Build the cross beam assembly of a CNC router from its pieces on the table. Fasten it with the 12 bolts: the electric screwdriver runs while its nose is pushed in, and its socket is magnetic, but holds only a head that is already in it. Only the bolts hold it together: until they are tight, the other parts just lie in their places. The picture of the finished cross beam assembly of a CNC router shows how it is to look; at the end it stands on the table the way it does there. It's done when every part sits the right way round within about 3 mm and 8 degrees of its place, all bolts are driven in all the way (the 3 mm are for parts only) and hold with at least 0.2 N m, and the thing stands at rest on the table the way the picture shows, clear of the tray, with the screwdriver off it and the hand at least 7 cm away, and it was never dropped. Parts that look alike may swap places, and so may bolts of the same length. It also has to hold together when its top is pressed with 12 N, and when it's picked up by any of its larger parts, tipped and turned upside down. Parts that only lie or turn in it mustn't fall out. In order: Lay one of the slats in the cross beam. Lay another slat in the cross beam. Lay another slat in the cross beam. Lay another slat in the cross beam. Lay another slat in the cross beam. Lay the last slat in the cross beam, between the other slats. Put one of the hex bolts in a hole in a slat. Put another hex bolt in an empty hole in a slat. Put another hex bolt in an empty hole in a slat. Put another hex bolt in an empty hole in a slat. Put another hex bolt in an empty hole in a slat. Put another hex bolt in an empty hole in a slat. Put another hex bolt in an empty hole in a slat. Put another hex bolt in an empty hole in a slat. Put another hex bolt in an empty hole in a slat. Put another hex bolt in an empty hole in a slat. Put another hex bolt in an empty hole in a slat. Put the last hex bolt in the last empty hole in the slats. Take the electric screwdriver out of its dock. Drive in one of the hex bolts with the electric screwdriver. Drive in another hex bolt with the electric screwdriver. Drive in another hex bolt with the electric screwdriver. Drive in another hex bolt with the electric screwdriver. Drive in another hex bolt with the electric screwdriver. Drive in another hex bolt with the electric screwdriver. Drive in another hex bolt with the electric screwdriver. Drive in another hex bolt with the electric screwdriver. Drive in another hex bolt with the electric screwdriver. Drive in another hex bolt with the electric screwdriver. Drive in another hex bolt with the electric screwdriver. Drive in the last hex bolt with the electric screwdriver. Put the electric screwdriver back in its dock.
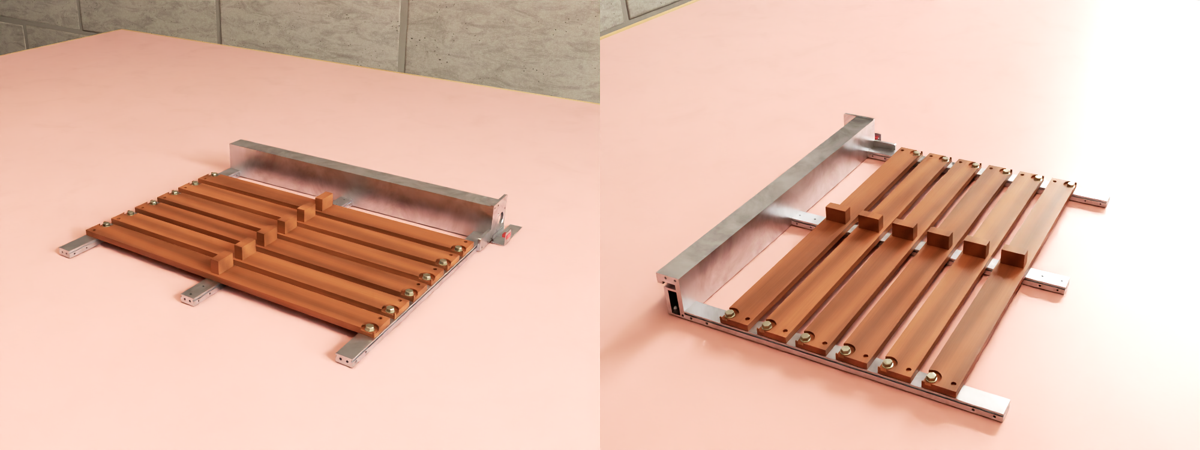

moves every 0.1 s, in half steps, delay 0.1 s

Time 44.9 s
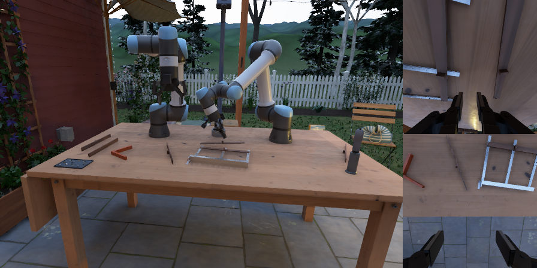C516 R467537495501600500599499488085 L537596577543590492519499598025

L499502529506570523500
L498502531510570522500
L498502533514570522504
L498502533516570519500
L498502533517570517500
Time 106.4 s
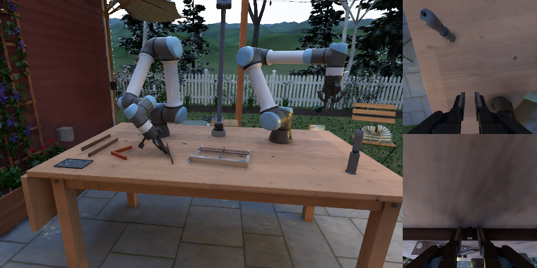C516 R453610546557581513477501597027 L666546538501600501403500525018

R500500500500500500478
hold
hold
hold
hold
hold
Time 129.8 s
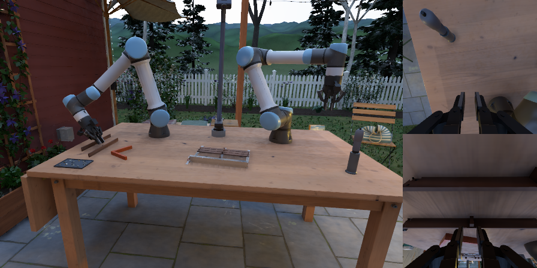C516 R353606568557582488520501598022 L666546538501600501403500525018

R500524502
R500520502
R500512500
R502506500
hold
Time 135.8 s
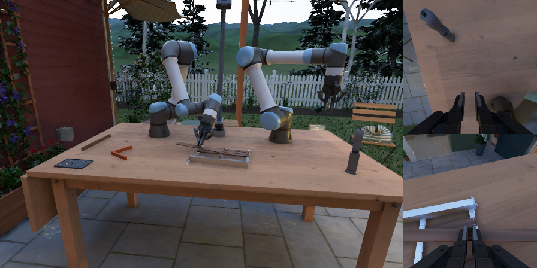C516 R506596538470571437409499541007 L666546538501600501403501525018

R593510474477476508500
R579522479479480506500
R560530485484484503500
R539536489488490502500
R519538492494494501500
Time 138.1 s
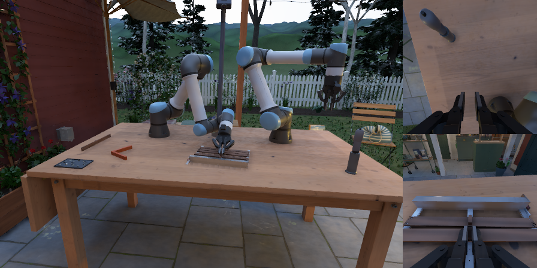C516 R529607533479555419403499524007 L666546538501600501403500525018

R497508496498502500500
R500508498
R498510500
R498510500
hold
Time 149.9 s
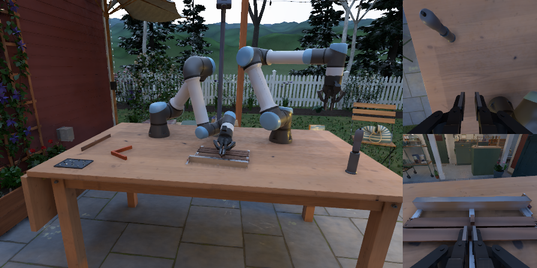C516 R530608532478551417404500526007 L666546538501600501403500525018

R493504503494500503500
R494506503
R494508501
R494512501
hold
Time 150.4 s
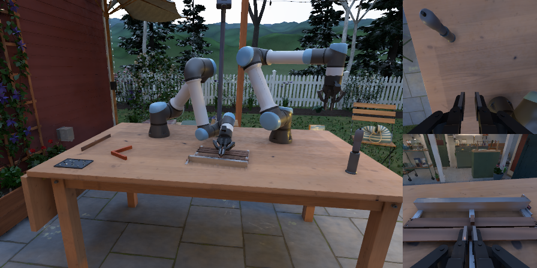C516 R529608532478549415403500526007 L666546538501600501403500525018

hold
R494514501503502504515
R494514501503502504511
hold
hold
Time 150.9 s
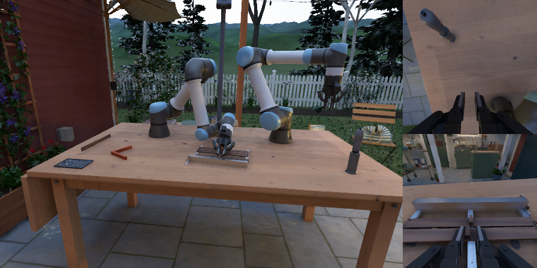C516 R529608533477548415404500527018 L666546538501600501403500525018

R498512500504500501500
hold
hold
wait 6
R498512500504500501482
hold
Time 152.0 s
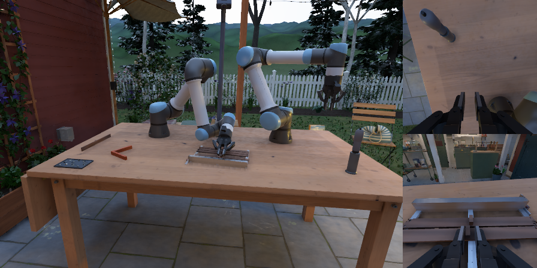C516 R529608533476548415404500527017 L666546538501600501403500525018

hold
hold
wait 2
R496508499
R494506499
R494502499502500502500
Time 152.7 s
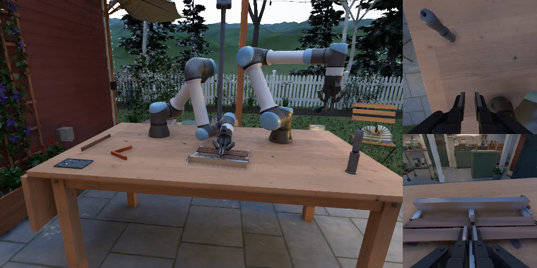C516 R529608533477549416404500526007 L666546538501600501403500525018

hold
hold
hold
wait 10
R494502501498502502500
R492504501
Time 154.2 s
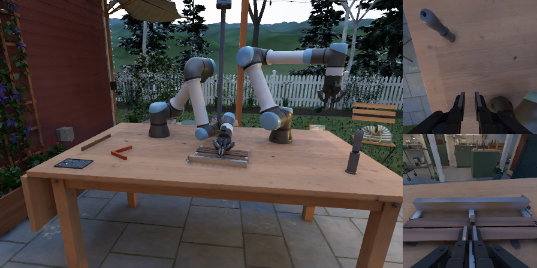C516 R529608533477549416404500526007 L666546538501600501403500525018

R493506503498502502500
R493506503498502502500
R492508501
R494510501
R494512501
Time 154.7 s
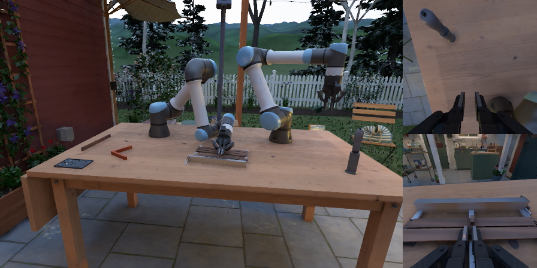C516 R528608533477547415404500527007 L666546538501600501403500525018

R494514501
hold
R494514501502500502514
R494514501502500502511
hold
hold
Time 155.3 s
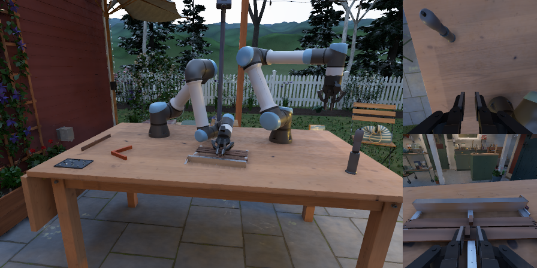C516 R527608533476546414404500527017 L666546538501600501403500525018

hold
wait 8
R500512498504500501491
R500512498504500501491
R498514498504500501492
hold
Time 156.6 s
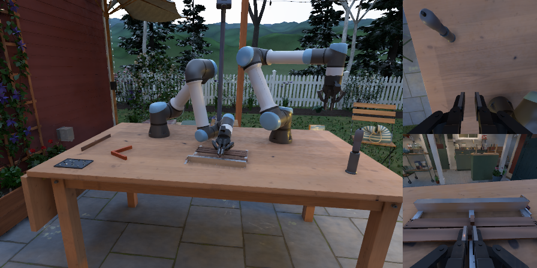C516 R528608533477546414404500526008 L666546538501600501403500525018

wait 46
R496512501
hold
R496508501
R496506501
R496502501
R496502501502502502500
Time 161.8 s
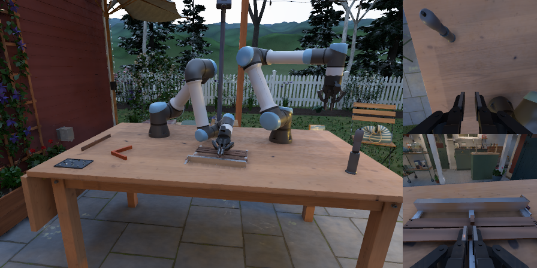C516 R528608533477547415404500526008 L666546538501600501403500525018

hold
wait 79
R498500498
R498496498
R496492501
R496490503502500502500
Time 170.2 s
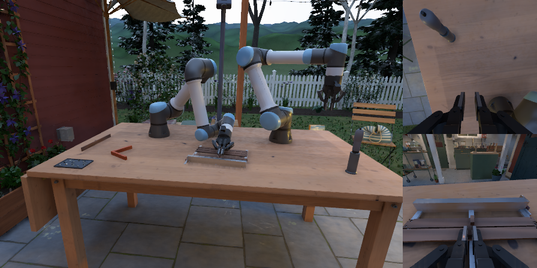C516 R528607533476547415404500527008 L666546538501600501403500525018

R496492503
R494494503504502499500
hold
R496498503504502499500
hold
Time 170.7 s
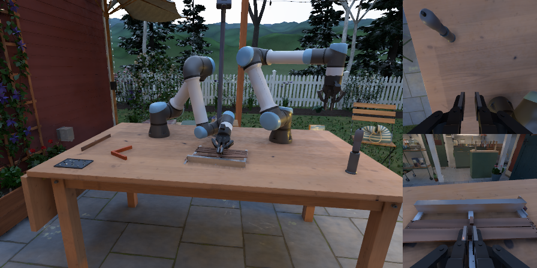C516 R527606534476549416404500527008 L666546538501600501403500525018

hold
hold
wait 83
R500500500
R502500500
R504500499
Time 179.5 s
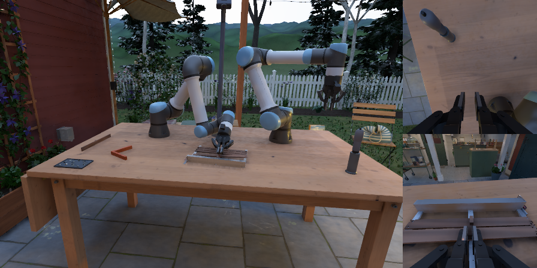C516 R527606534476550417404499528007 L666546538501600501403500525018

R506500497
R506500497
R504500499
hold
hold
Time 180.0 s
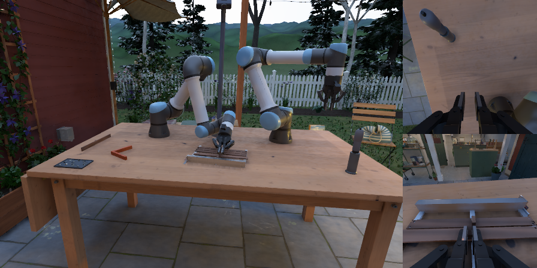C516 R528606533475550417404499528007 L666546538501600501403500525018

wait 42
R500500500498500502500
R500498500
R496498503498500502500
R491498504496500503500
R489502504
R490502502
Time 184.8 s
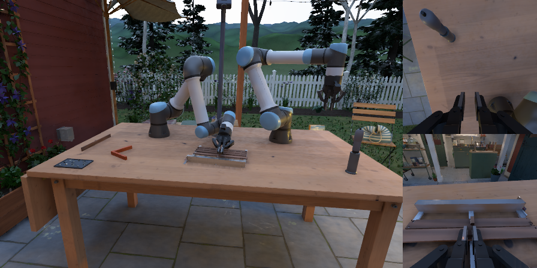C516 R527605534474548416404498528007 L666546538501600501403500525018

hold
R498500500
hold
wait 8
R500502500
R500504500
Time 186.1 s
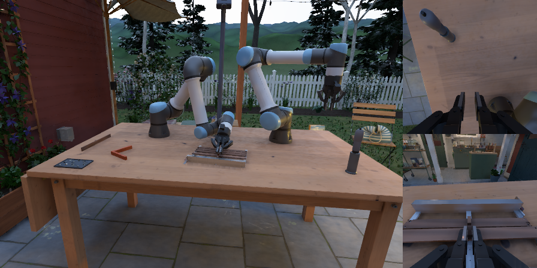C516 R526606534474548416404498528007 L666546538501600501403500525018

R500504500
R500504500
R500506500
R500506500
R502506500
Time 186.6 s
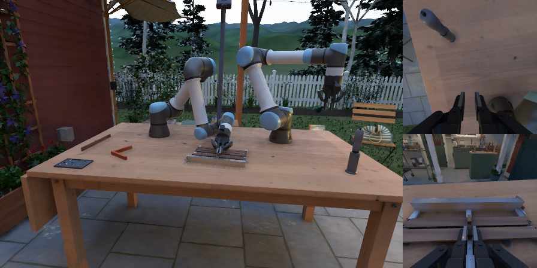C516 R526607534474548416404498528007 L666546538501600501403500525018

hold
hold
R500502500500500500510
hold
hold
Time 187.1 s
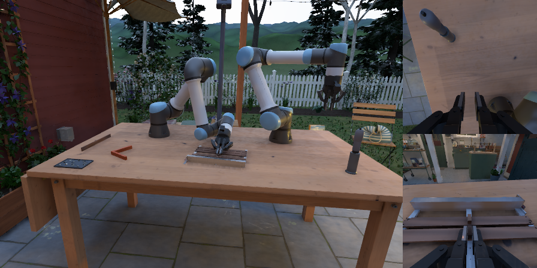C516 R526608534474547416404498528017 L666546538501600501403500525018

hold
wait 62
R500492500
R498480500
R488468500502502500500
R473458499504504499504
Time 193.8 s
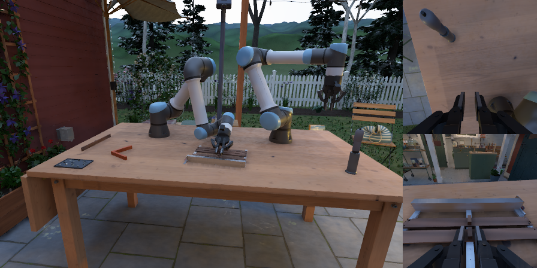C516 R526605534474548416404498528018 L666546538501600501403500525018

R453458501506508499500
R433464502510512498497
R413474504513518495500
R401486504515522495500
R391494506517524493500
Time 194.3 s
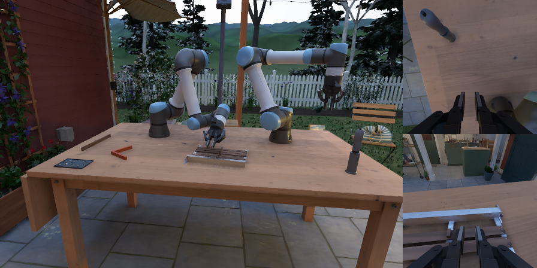C516 R511597535468553422407498536020 L666546538500600501403500525018

R390500508517526493500
R392502512517526491500
R393502514517526491500
R391500514517526491505
R389498517517526491500
